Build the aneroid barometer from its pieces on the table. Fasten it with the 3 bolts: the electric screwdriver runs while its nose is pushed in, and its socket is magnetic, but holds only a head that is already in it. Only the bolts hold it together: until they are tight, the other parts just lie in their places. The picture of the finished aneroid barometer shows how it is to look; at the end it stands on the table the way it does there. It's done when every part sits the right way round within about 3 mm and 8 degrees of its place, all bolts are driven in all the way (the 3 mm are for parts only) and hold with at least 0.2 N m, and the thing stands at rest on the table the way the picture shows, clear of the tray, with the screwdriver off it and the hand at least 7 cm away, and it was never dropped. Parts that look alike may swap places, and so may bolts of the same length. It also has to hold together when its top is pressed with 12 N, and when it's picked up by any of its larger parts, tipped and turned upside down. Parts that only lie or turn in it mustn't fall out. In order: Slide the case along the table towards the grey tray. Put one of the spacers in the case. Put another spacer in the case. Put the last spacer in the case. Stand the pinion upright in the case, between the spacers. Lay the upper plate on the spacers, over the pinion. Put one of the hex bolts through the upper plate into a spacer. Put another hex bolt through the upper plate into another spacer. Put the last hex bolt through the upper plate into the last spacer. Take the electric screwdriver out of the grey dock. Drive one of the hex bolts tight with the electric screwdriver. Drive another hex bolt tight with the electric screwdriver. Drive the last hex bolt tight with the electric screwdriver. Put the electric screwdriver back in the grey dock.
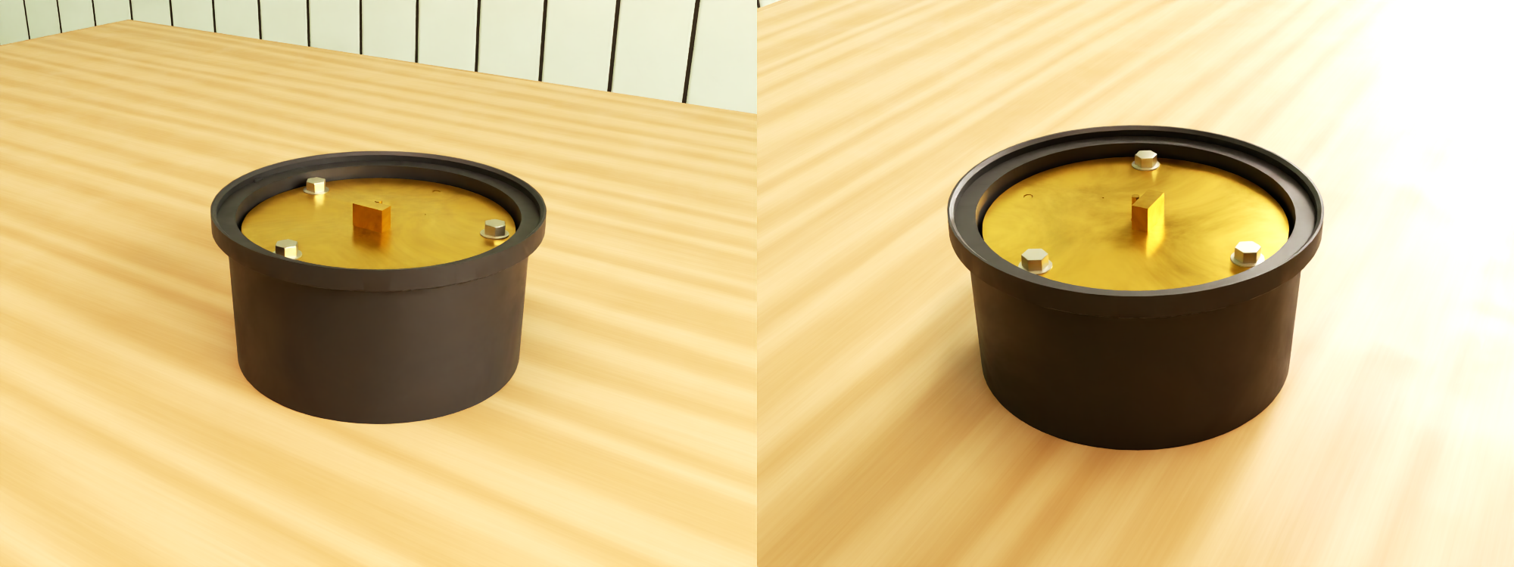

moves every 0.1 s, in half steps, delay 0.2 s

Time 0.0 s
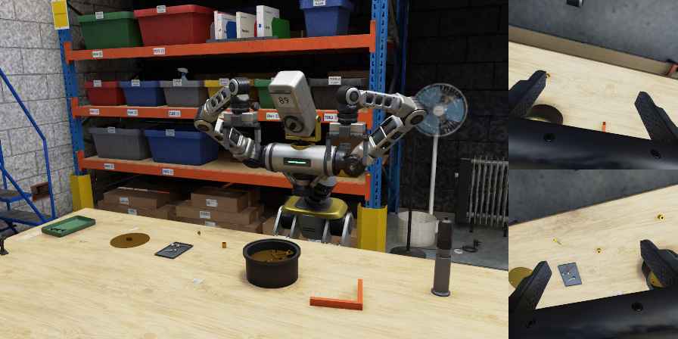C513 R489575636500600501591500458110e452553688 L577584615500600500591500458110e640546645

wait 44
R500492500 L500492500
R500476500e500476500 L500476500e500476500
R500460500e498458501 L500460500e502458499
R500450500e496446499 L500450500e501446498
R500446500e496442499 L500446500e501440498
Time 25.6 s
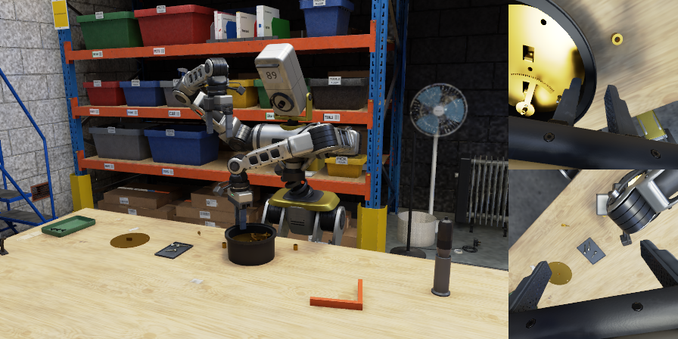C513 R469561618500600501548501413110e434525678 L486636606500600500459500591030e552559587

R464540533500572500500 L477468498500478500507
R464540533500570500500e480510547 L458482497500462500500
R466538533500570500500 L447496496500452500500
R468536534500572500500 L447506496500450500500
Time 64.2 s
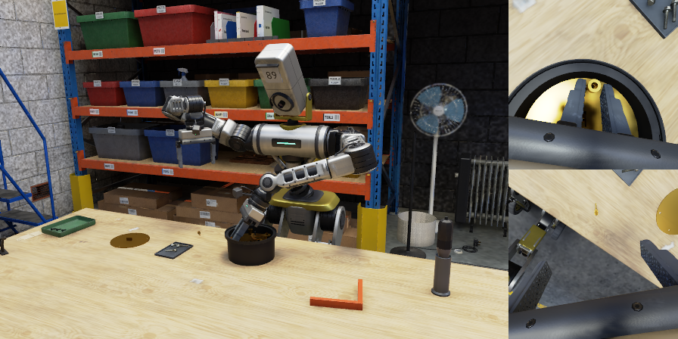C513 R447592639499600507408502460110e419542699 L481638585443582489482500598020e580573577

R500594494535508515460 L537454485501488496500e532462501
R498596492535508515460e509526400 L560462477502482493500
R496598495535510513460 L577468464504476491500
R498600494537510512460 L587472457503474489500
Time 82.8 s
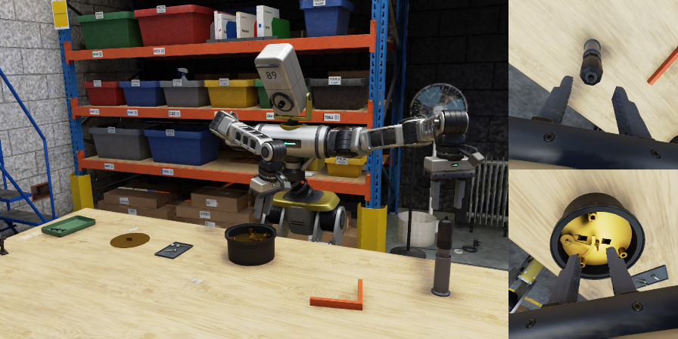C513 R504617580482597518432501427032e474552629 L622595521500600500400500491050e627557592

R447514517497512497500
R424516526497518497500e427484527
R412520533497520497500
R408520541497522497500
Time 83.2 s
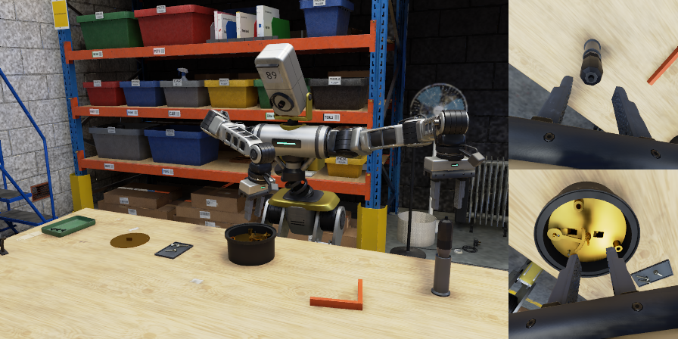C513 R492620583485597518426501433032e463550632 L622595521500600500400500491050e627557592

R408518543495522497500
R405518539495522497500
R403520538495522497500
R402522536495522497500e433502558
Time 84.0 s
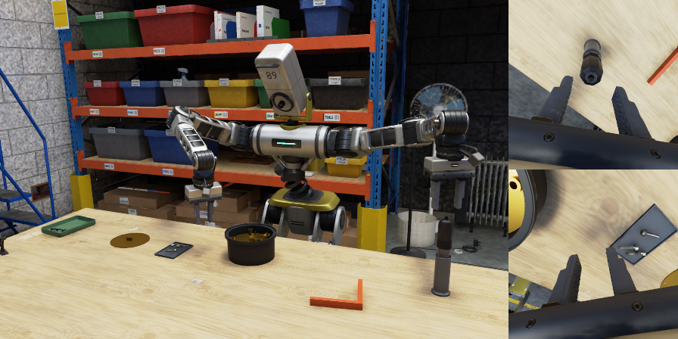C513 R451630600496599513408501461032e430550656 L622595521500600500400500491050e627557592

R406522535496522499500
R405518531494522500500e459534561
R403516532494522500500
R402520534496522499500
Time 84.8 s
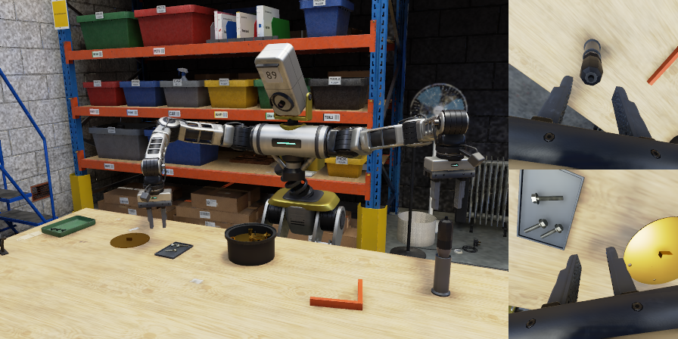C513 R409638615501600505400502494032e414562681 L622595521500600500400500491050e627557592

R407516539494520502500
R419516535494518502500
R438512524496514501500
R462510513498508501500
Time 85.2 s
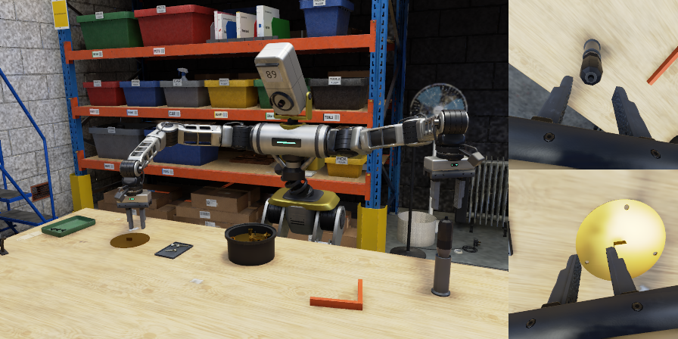C513 R389642623502600501400501509032e412568688 L622595521500600500400500491050e627556592

R483506507
R495504504
hold
hold
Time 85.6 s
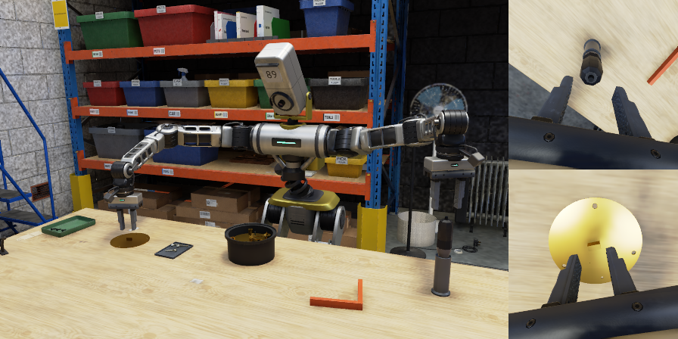C513 R384643625501600500401502513032e412569689 L622595521500600500400500491050e627556592

hold
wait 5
R500500500500502500500
R499504498
R499512498
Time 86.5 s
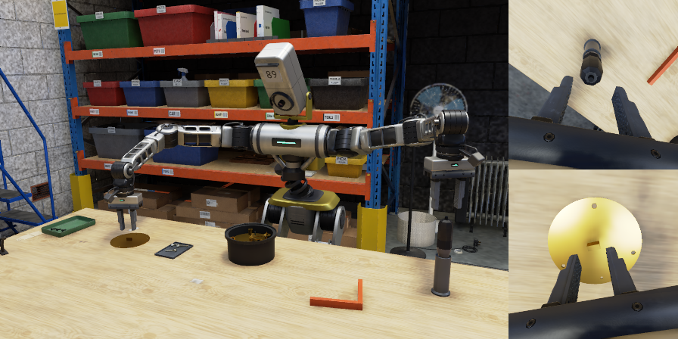C513 R384643625501600500401501513032e412569689 L622595521500600500400500491050e627556592

R500524500
R501532502499500502500
R500536500
R500534500
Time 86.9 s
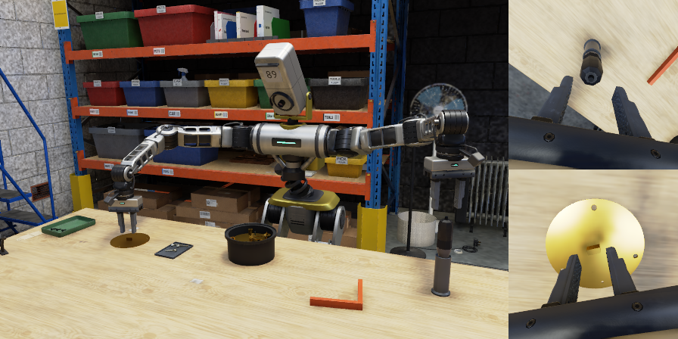C513 R384648625501600500401501514032e412571688 L622595521500600500400500491050e627556592

R500524500
R498512499
hold
hold
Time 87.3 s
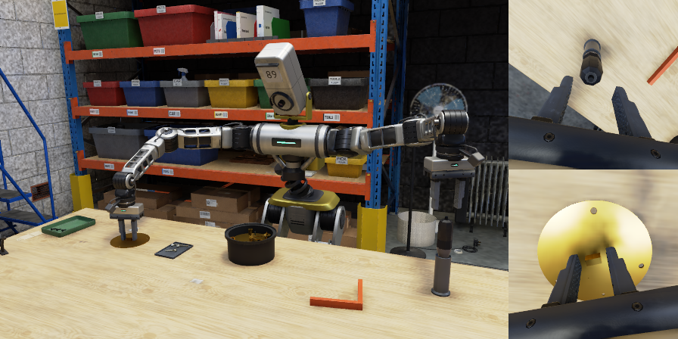C513 R384653625500600499401500514032e412573687 L622595521500600500400500491050e627556592

R500500500500500500468
hold
hold
hold
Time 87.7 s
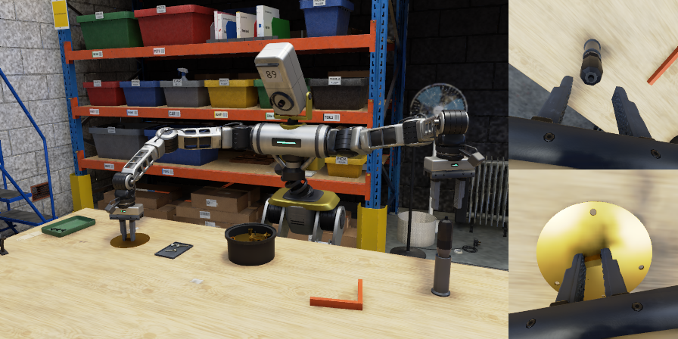C513 R384653625500600499401500514017e412573686 L622595521500600500400500491050e627556592

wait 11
R501494502
R502488501
R513478494500504500500
R526472489500508500500
R547472483500512500500
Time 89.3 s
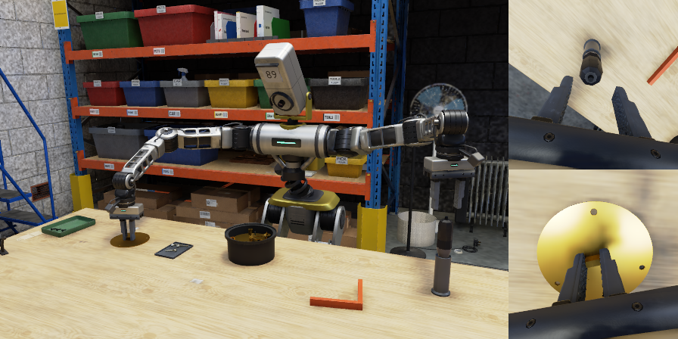C513 R384652625500600499401500514017e412572687 L622595521500600500400500491050e627556592

R568474477500518500500e501478498
R585472470500522500500
R594466465500524500500
R598464466499526498500
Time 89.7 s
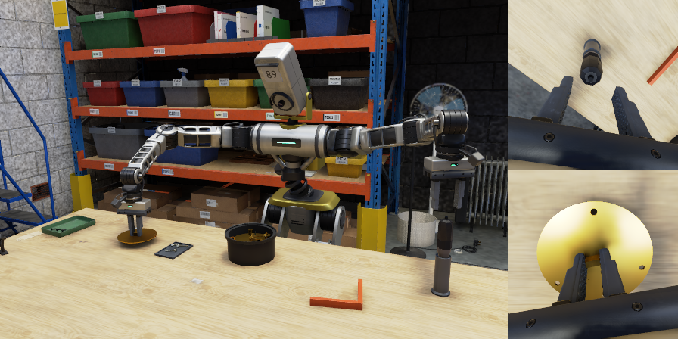C513 R396647621500600499403500525017e412568687 L622595521500600500400500491050e627556592

R600466470499528498500e509474474
R598468470499528498500
R597468468502526499500
R597468466500526500500
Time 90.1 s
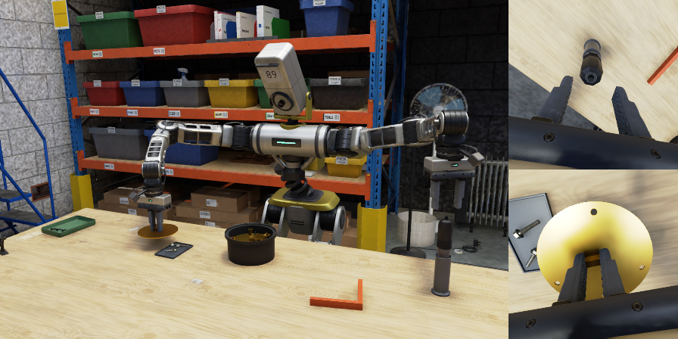C513 R417640614500600499410501544017e414563682 L622595521500600500400500491050e627557592

R597470466500526500500
R594470465499526498500
R592470464499526498500e530474444
R592470464500526500500
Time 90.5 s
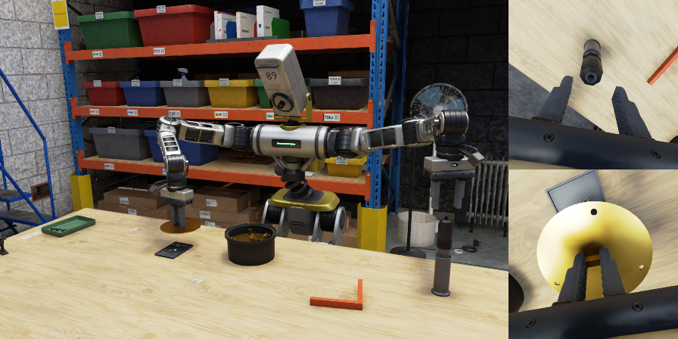C513 R438633607500600500420500561017e418558671 L622595521500600500400500491050e627557592

R596468465500526500500
R598468464499526498500
R597468462499528498500
R595472461498528501500
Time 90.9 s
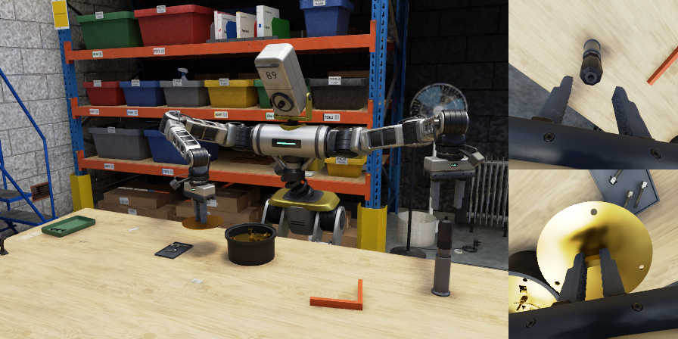C513 R459627599500600500434500575017e427553658 L622595521500600500400500491050e627557592

R593478461498526501500e563478443
R590488466500524500500
R585498470500522500500
R570514476499518498500
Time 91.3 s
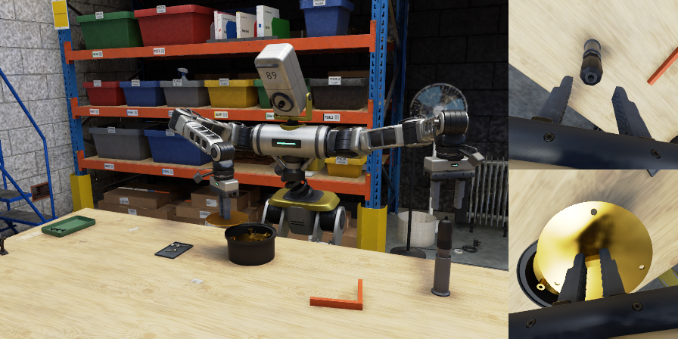C513 R480622590500600499451500587017e440549645 L622595521500600500400500491050e627557592

R549526482499512498500
R524532491500506500500
R510530497
R501520502
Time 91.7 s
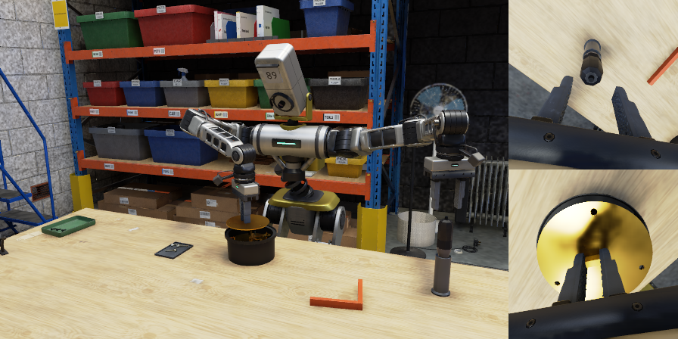C513 R493626585500600500461500592017e449552638 L622595521500600500400500491050e627557592

R499510502
hold
hold
R501498502
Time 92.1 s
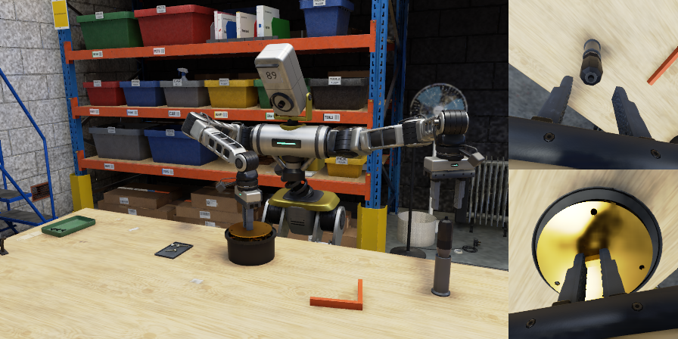C513 R493630586499600500462500592017e449553638 L622595521500600500400500491050e627557592

hold
hold
hold
hold
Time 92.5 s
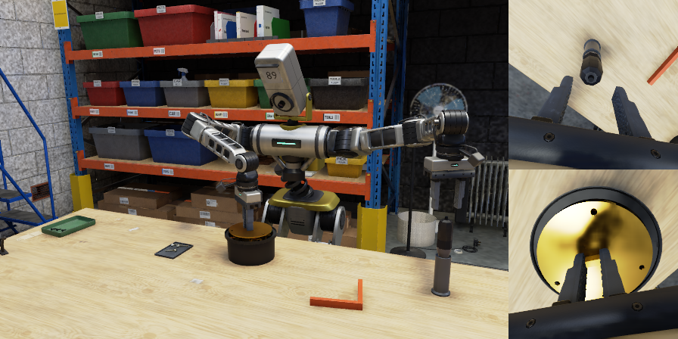C513 R493630586499600500461500592017e449553638 L622595521500600500400500491050e627557592

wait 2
R501498502498502499500
R499502504
R499504504
R499504502
R501502502
R501502502
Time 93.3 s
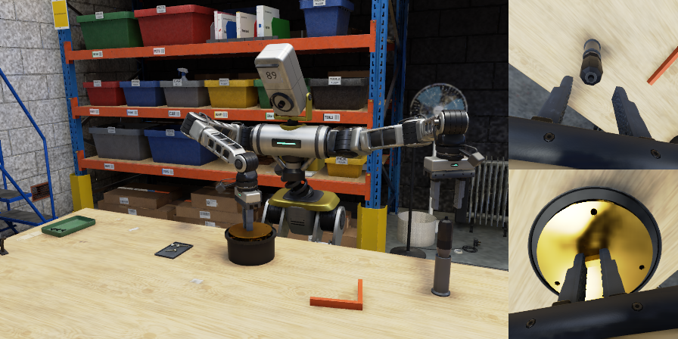C513 R493631586500600499462501593017e448553638 L622595521500600500400500491050e627557592

R501504502
R501506502
R501504502
hold
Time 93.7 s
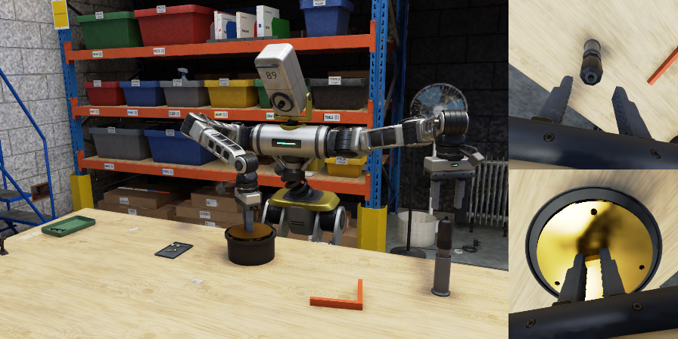C513 R493632587500600499462501593017e448554638 L622595521500600500400500491050e627557592

R500504500
hold
hold
hold
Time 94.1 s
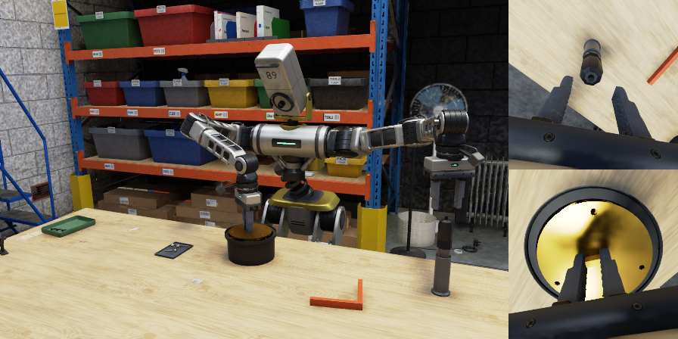C513 R493632587500600498462502593017e448554638 L622595521500600500400500491050e627557592

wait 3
R500500500
R500498500
R500496500
R501494498
R501496498
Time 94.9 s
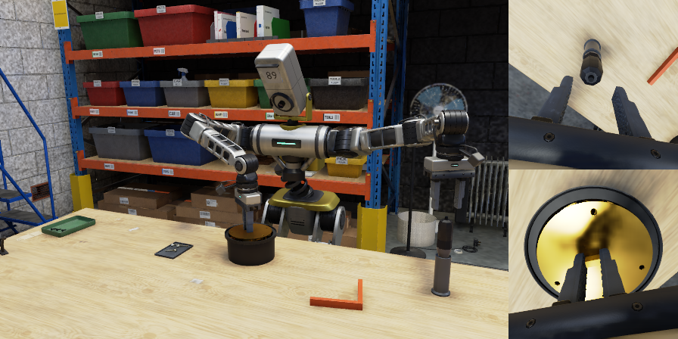C513 R493632587500600499462501593017e448554638 L622595521500600500400500491050e627557592

R501500498
R501504498
R499504498
hold
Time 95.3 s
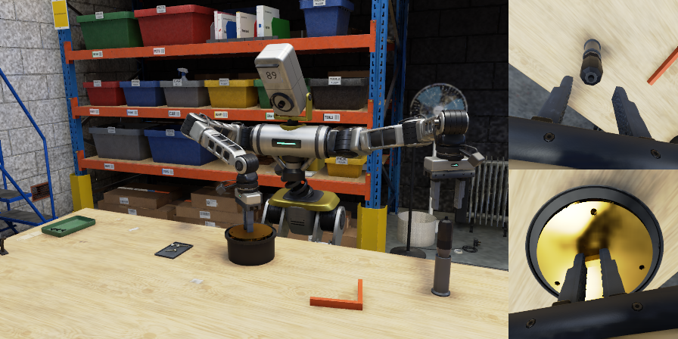C513 R494633586500600499462501593017e448554638 L622595521500600500400500491050e627557592

hold
hold
hold
hold
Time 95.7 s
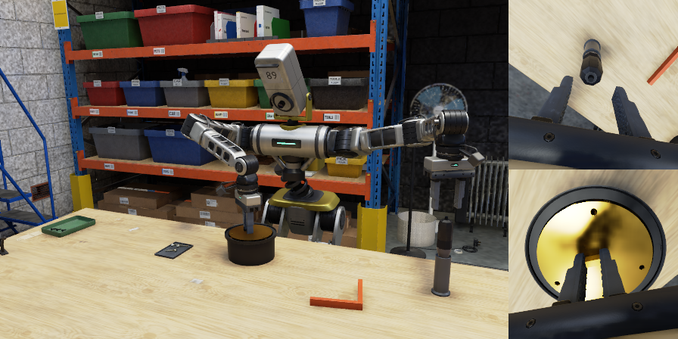C513 R493633586500600499462501593017e448554638 L622595521500600500400500491050e627557592

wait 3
R500500500
R501502502
R501504502501498502500
R500504500
R500504500
hold
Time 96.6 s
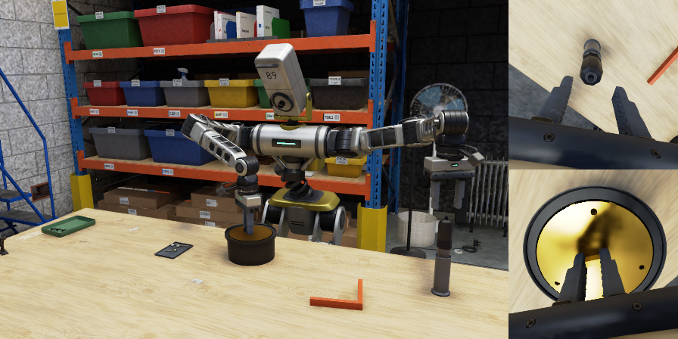C513 R493634586499600499461501592017e449555637 L622595521500600500400500491050e627557592

R500502500
R500504500
R500506500
R500504500
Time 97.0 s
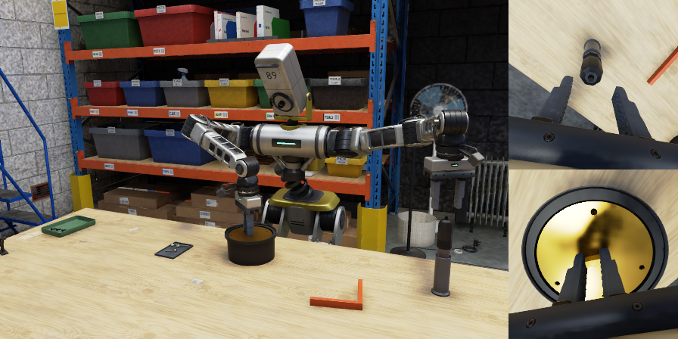C513 R493635586499600499461501592017e449555637 L622595521500600500400500491050e627557592

R500502500
hold
hold
hold
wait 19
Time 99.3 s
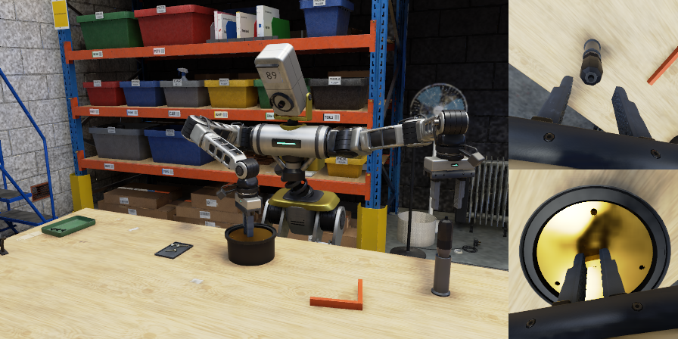C513 R493636586499600499461501592017e449556637 L622595521500600500400500491050e627557592

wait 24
R500502500501500502515
R500502500501500502509
R500500500500500500500
hold
hold
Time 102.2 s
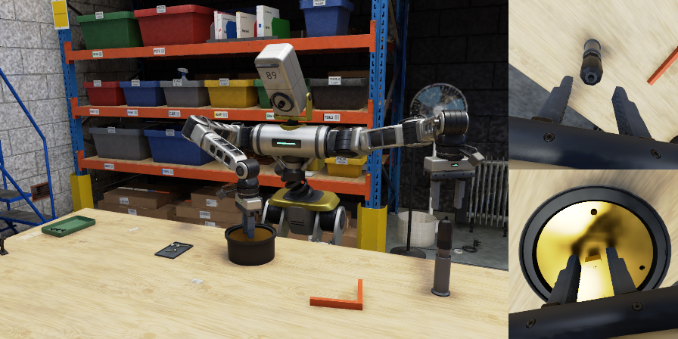C513 R493636586499600499461500592026e449556637 L622595521500600500400500491050e627557592

R500496500
R500488500
R498470501
R494456502501502502500
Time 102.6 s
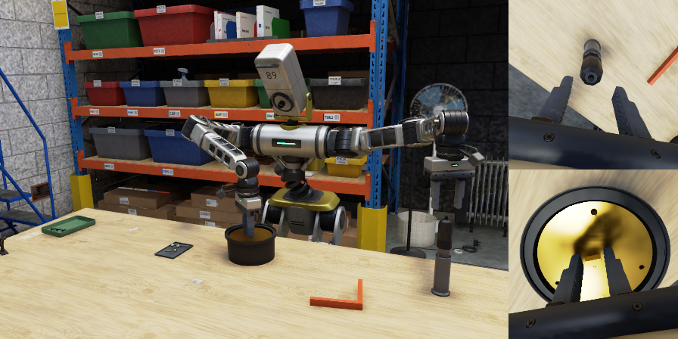C513 R493635586499600499461500592026e449555637 L622595521500600500400500491050e627557592

R484446502497504505500
R468450505496508509500
R446470509494512516500
R430496511493516521500
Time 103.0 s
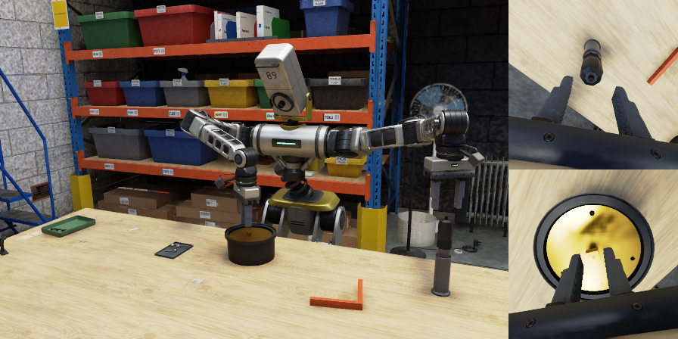C513 R490624587495600498464501593026e447549640 L622595521500600500400500491050e627557592

R416518513493518525500
R409532515493520527495e489488513
R407540516494522529500
R409544517496522528500
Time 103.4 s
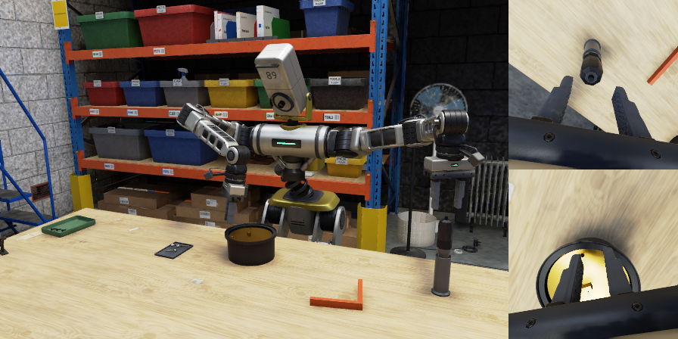C513 R475626589480598494475500597023e444546644 L622595521500600500400500491050e627557592

R411544517497520528500e480534502
R411540517498520530500e469552502
R411540515498520530500e469558500
R416538511497520528500e473560501
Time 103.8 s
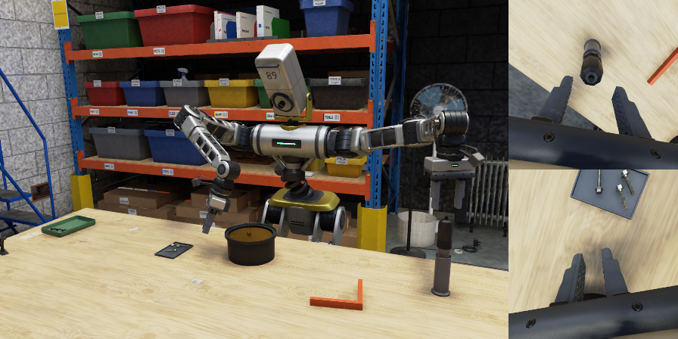C513 R452637594456590497493500600021e439551645 L622595521500600500400500491050e627557592

R430532509500516523500e482554501
R448522506501512518500
R468510505499508511500e496520499
R486506502500504506500
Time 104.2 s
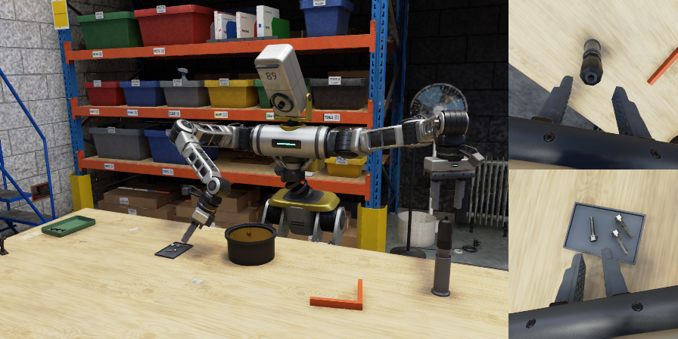C513 R437643596441581503505500600021e435562645 L622595521500600500400500491050e627557592

hold
hold
R500498500
hold
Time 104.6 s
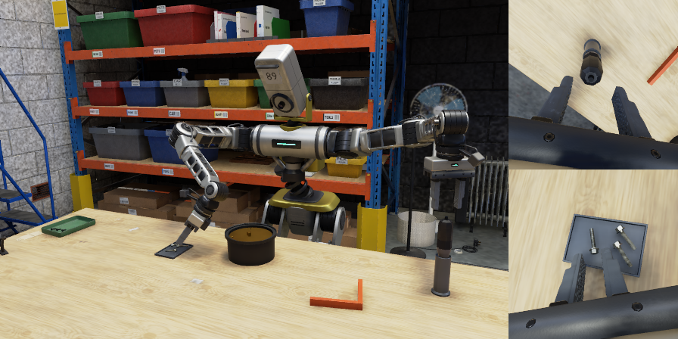C513 R435644596439579504507500600021e435563645 L622595521500600500400500491050e627557592

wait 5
R498502501
R496504501
R492510500500504500500
R486520502500506500500
R482528503e491526505
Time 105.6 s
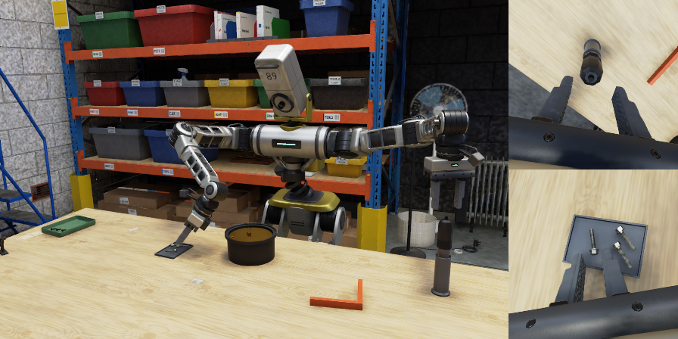C513 R434645596439579504507500600021e435564645 L622595521500600500400500491050e627557592

R480530504500502500500e484536511 Le502494501
R482524503
R488516501
R496508501
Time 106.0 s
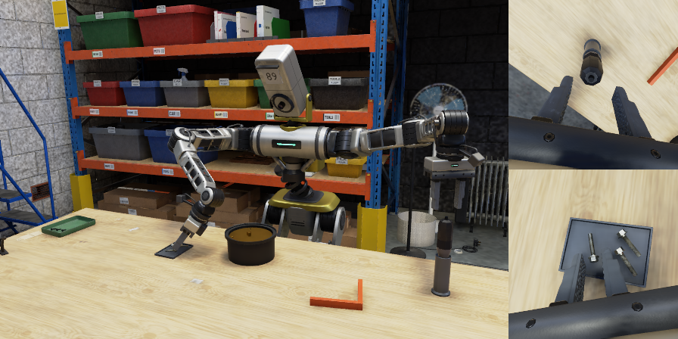C513 R431650597439579506510500599021e433570647 L622595521500600500400500491050e627556592

R500502500
hold
R500500500499500498479
hold
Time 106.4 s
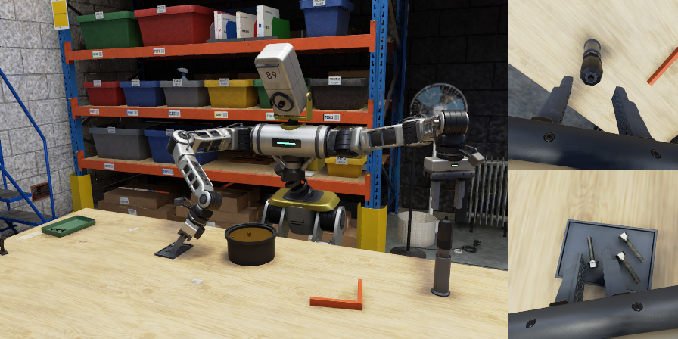C513 R430652597439579506510500599021e433571647 L622595521500600500400500491050e627556592

hold
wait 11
R498498501
R498492501
R502484499499498498500
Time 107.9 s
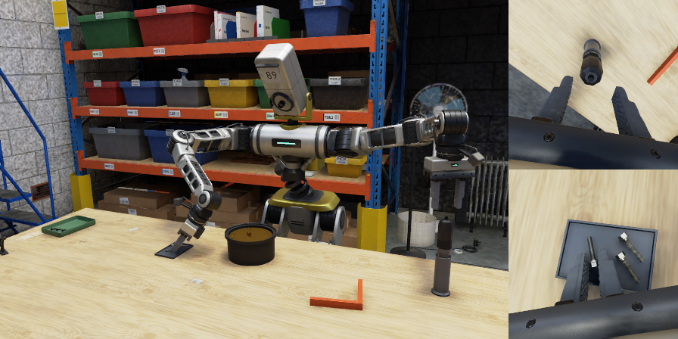C513 R430652597440580506510500599013e432570647 L622595521500600500400500491050e627556592

R514476498500494492500
R527470501499486484500
R549466503500474471500
R566460506503466458500
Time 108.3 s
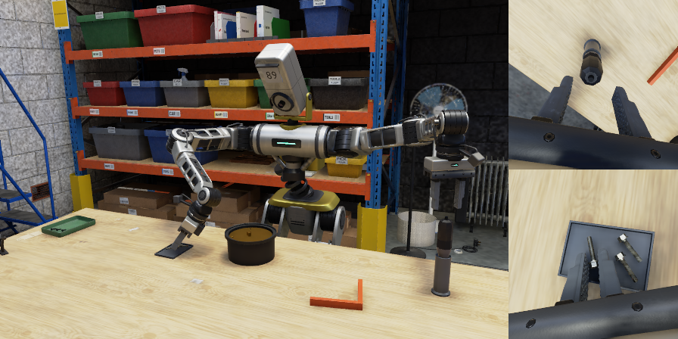C513 R431648597443582504507500600013e430567650 L622595521500600500400500491050e627556592

R577452507507460450500
R581448508512456447500
R586448509516456446500
R588446510521456448500
